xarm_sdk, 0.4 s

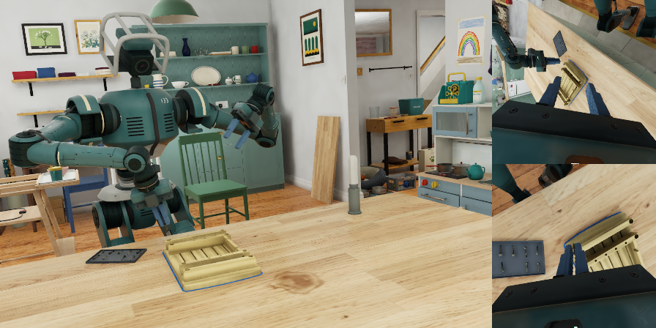R 434 -137 94, -10 33 -94, 52 82 23, 6. L 375 173 290, 0 -70 -71, 0 71 -70, 48. Base. Camera 1581 -668 447, -79 58 -16, 60 80 -8
right.set_servo_cartesian([434.2, -136.9, 94.0, 166.2, -14.9, 151.1])
right.set_gripper_position(46)
left.set_servo_cartesian([374.6, 172.7, 289.8, -135.3, 0.2, -179.9])
left.set_gripper_position(370)
base.move(0.0, 0.0, 0.0)

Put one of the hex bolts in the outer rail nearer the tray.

right.set_servo_cartesian([465.0, -60.9, 100.9, 171.5, 10.2, 157.9])
right.set_gripper_position(1)
left.set_servo_cartesian([374.7, 172.9, 289.9, -135.3, 0.2, -179.9])
